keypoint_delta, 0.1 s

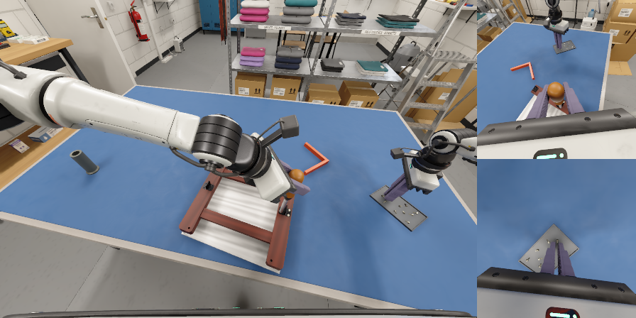R 543 547 306, 4 100 -2, 44 0 90, 8. L 145 349 231, 68 71 20, 29 0 -96, 35. Base. Camera 568, 0 75 66, 100 0 0

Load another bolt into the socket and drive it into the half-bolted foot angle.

R500505500498499496502499504 L500502500490500533510500466 B500500500
